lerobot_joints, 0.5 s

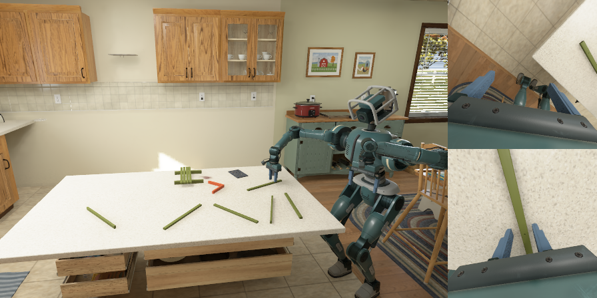R joints 91 60 -107 90 -89 74 -160, 482 -365 795, 0 0 -100, 16 -99 0, 40. L joints 121 61 -106 104 -73 98 -125, 429 310 1008, 0 0 -100, 23 -97 0, 110. Torso joints 314. Base. Camera 1556 1173 1568, -39 -87 -29, -91 41 0
{"right_j1.pos": 91.1, "right_j2.pos": 60.3, "right_j3.pos": -107.0, "right_j4.pos": 89.7, "right_j5.pos": -89.3, "right_j6.pos": 73.9, "right_j7.pos": -159.6, "right_grip.pos": 36, "left_j1.pos": 120.8, "left_j2.pos": 61.3, "left_j3.pos": -105.5, "left_j4.pos": 103.7, "left_j5.pos": -73.1, "left_j6.pos": 97.9, "left_j7.pos": -125.2, "left_grip.pos": 100, "t1.pos": 313.9, "forward.pos": 0.0, "left.pos": 0.0, "turn_left.pos": 0.0}

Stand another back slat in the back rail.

{"right_j1.pos": 88.6, "right_j2.pos": 59.5, "right_j3.pos": -107.7, "right_j4.pos": 88.4, "right_j5.pos": -90.2, "right_j6.pos": 71.1, "right_j7.pos": -159.7, "right_grip.pos": 36, "left_j1.pos": 120.6, "left_j2.pos": 61.5, "left_j3.pos": -105.7, "left_j4.pos": 104.0, "left_j5.pos": -73.4, "left_j6.pos": 97.5, "left_j7.pos": -125.1, "left_grip.pos": 100, "t1.pos": 316.7, "forward.pos": 0.1, "left.pos": -0.1, "turn_left.pos": 0.0}
